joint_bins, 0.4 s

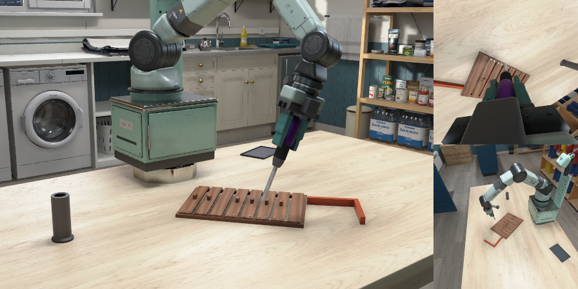R joints -26 48 -22 89 -1 57 18, 506 8 961, -13 -32 -94, -12 -94 33, 35. Camera 1345 -839 1243, -77 59 -24, 61 79 1

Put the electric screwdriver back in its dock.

151 106 117 170 139 102 111 0
